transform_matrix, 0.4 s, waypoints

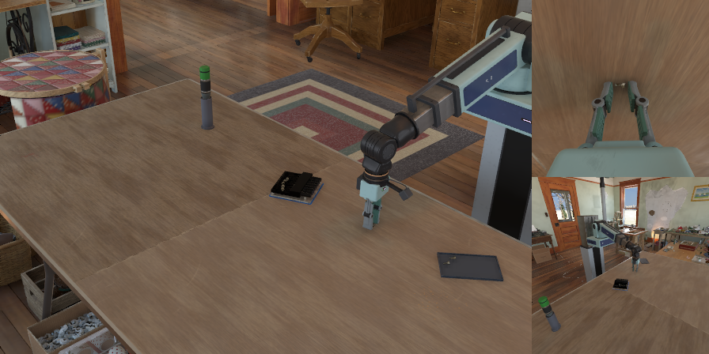R 581 -46 16, 1 0 -100, 97 23 1, 25. Base. Camera 1782 924 1040, -56 -66 -50, -76 65 -1
matrix: -0.226 0.974 0.012 0.581 0.974 0.226 -0.002 -0.046 -0.005 0.011 -1.000 0.016; gripper: 0.025
base: 0.000 0.000 0.000

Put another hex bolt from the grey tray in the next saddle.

matrix: 0.160 0.987 0.004 0.579 0.987 -0.160 -0.001 -0.040 -0.001 0.004 -1.000 0.018
